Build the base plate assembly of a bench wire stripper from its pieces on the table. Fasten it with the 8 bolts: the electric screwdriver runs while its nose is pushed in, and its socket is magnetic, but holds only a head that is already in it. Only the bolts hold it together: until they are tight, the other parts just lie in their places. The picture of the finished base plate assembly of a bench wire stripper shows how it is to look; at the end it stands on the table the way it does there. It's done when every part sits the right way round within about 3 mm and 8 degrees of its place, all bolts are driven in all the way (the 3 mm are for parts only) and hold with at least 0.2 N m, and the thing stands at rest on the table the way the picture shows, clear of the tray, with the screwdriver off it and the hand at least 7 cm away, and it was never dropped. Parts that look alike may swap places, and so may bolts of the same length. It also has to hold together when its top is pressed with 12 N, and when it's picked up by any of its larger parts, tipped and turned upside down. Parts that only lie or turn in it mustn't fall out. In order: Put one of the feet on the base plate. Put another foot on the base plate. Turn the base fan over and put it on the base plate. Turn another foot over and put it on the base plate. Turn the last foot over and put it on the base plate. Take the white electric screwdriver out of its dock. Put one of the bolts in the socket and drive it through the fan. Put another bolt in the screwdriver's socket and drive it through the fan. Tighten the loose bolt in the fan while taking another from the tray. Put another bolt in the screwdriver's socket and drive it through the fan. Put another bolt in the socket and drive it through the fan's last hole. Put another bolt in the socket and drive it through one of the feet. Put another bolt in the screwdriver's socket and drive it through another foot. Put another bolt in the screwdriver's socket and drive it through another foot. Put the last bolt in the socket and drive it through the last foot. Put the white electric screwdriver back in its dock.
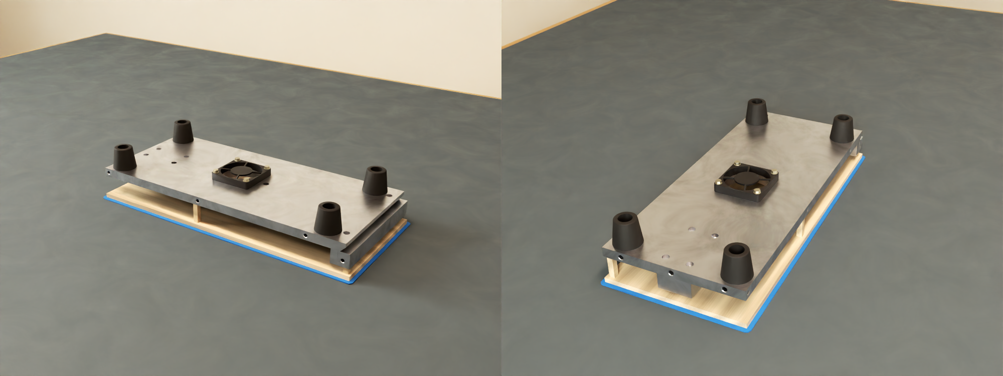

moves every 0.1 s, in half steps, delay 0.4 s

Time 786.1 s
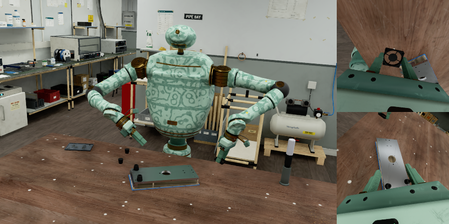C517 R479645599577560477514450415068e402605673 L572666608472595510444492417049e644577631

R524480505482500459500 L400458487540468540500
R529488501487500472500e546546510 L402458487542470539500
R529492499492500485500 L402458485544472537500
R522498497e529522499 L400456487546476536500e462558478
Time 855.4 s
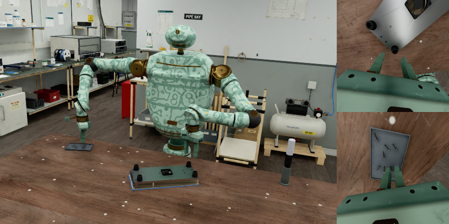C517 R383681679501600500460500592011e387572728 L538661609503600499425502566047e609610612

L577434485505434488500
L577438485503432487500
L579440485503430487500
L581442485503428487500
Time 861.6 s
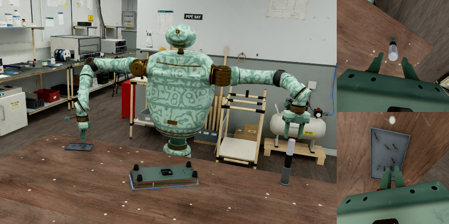C517 R383680679501600500460500592011e387572728 L654628594500600501600500501052e656568666

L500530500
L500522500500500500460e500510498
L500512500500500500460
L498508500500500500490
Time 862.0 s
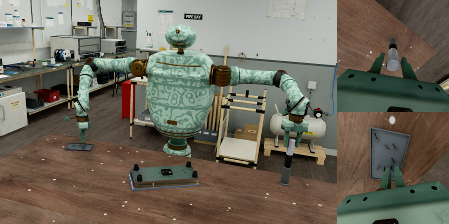C517 R383681679501600500460500592011e387572728 L654639594499600500600501506046e656568664

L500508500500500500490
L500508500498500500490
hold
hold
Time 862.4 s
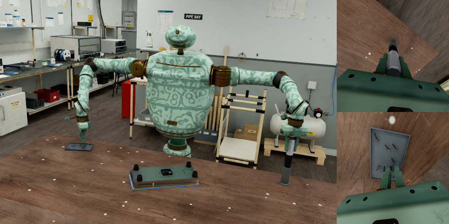C517 R383681679501600500460500592011e387572728 L654643594500600501600500506029e656570663

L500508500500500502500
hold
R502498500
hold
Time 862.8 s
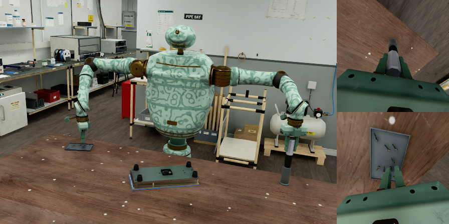C517 R383681679501600500460501592011e387572728 L654643594500600500600500506029e656570663

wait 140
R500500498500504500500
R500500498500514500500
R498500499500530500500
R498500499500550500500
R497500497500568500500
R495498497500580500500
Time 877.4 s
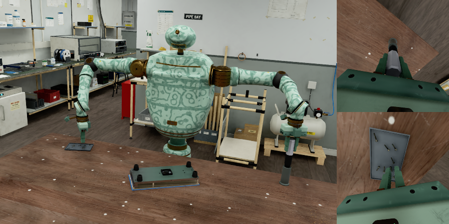C517 R383681679501600500462501593011e387572728 L654643594500600500600500506029e656570663

R495498497500586500500
R496498499500588500500
R496500499500588500500
R493498498502588500500
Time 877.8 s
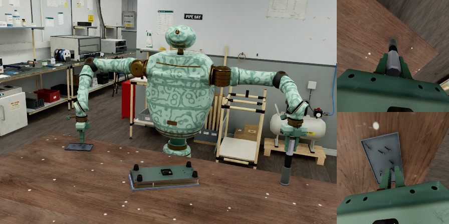C517 R382681679501600499502501600011e387573728 L654643594500600500600500506029e656570663

R493498498502588500500
R495498497500588500500
R495500497500590500500
R493500498500590500500
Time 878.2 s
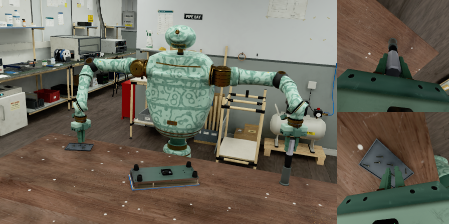C517 R381681678501600498562501578011e387573727 L654643594500600500600500506029e656570663

R493500498500588500500
R496500499500588500500
R496500499500588500500
R495498497500588500500
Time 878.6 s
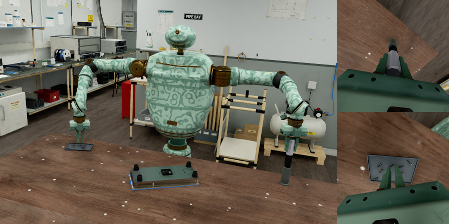C517 R379681678500600498597500524011e387573727 L654643594500600500600500506029e656570663

R493498498502582500500
R493498498502572500500
R495498497500556500500
R500498498500536502500
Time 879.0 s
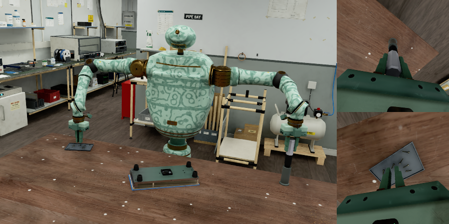C517 R378681677499600498592500460011e387574727 L654643594500600500600500506029e656570663

R500498498500518502500
R500498498500506500500
hold
R502500500500500500500
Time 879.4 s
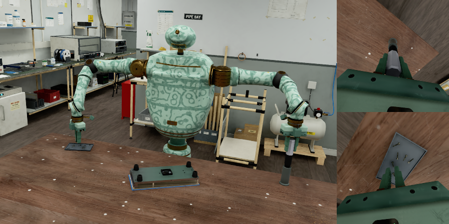C517 R376681677499600499562500422011e387574727 L654643594500600500600500506029e656570663

hold
hold
hold
hold
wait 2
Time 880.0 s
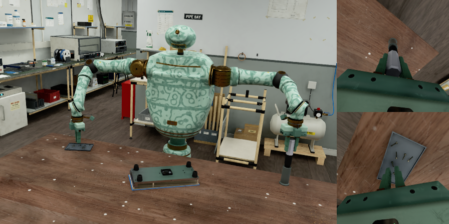C517 R376681677499600499558500419011e387575727 L654643594500600500600500506029e656570663

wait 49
R502502500
R502506500500500500503
R502508500
R502510500500502500500
R502510500500502500496
R502510500
R501510498
R501510498
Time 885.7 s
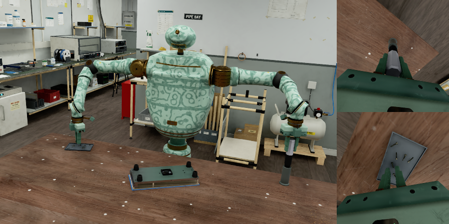C517 R376682677499600499558500419014e387576727 L654643594500600500600500506029e656570663

R501510498
R501508498
R501506498
R502504500
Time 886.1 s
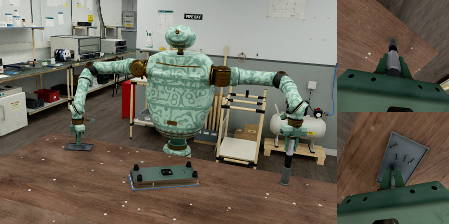C517 R377685677499600499557500418010e387578727 L654643594500600500600500506029e656570663

R500504500
R500504500
R500498500 L502500500500500500500
hold
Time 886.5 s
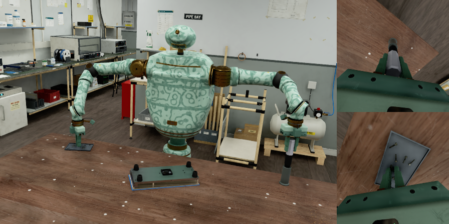C517 R377687676499600499558500418010e387580727 L654643594500600500600500506029e656570663

hold
hold
R502500500
hold
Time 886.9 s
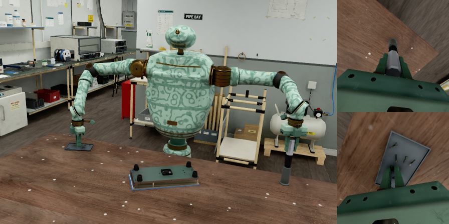C517 R377687677499600499557500418010e387581727 L654643594500600501600500506029e656570663

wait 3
R500500502
R500500502500500500490
hold
R500500500
hold
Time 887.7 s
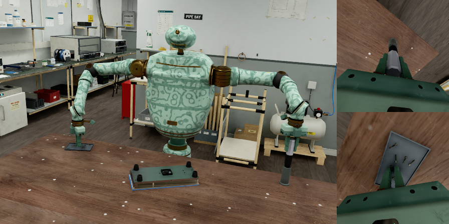C517 R377687676499600499558500418010e387580727 L655643594500600501600500506029e656570663

hold
hold
hold
hold
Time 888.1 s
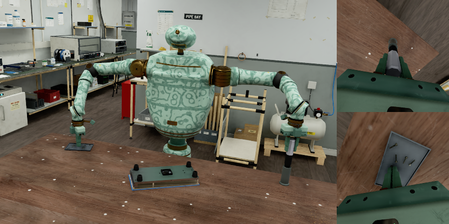C517 R377687677499600499558500418002e387580727 L655643594500600501600500506029e656570663

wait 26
R500496500 L500500500
R500490500 L500496500
R502478500500502500500 L500486500
R504464501 L500468498
R514454497497504497500 L500446500
R531450484496510491500 L500430502
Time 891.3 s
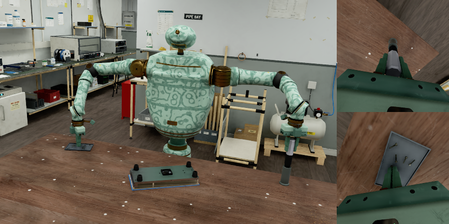C517 R377687677499600499558500418002e387580727 L654643594500600501600500506029e656570663

R551452471494516483500 L500418502
R567460461492522475500 L500412502e499494506
R579468454490526467500 L500410500
R586474448489528462500 L493414498
